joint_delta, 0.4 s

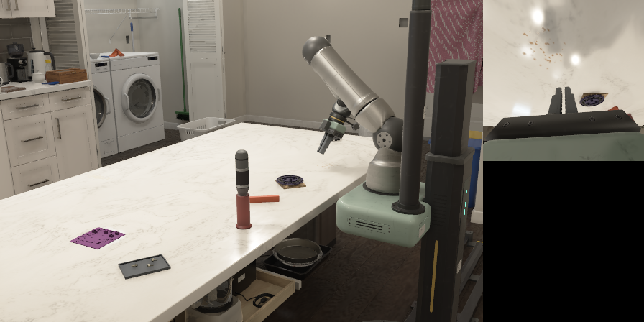R joints 6 48 -57 111 68 78 26, 415 -268 78, 28 41 -87, -83 56 0, 6. Torso joints 443. Base. Camera -481 1483 604, 57 -77 -28, -81 -58 -3

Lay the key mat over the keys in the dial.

R500500500500500500500502 B502378500
